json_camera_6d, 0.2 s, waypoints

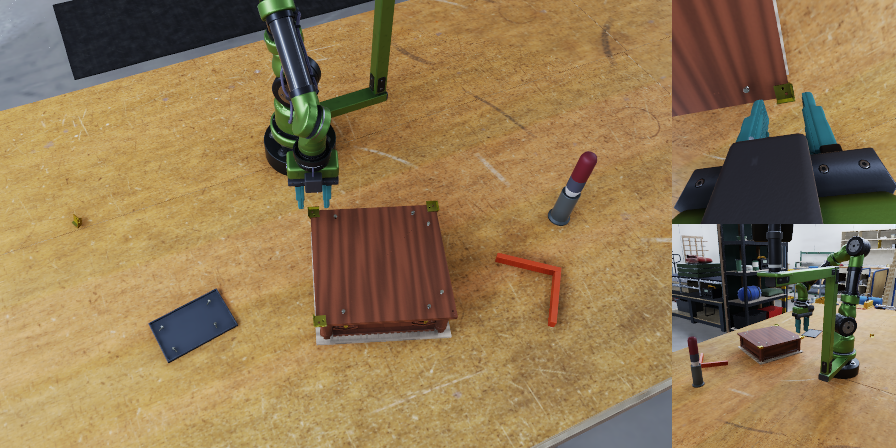R -45 -49 1224, -1 58 81, -100 4 -5, 40. Camera 1097, 1 -58 -81
{"arm": {"position": [-0.045, -0.049, 1.224], "rotation": [0.062, 0.812, -0.580, -0.998, 0.043, -0.047], "gripper": 0.040}}

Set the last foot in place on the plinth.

{"arm": {"position": [-0.046, -0.050, 1.223], "rotation": [0.071, 0.812, -0.580, -0.997, 0.051, -0.052], "gripper": 0.070}}
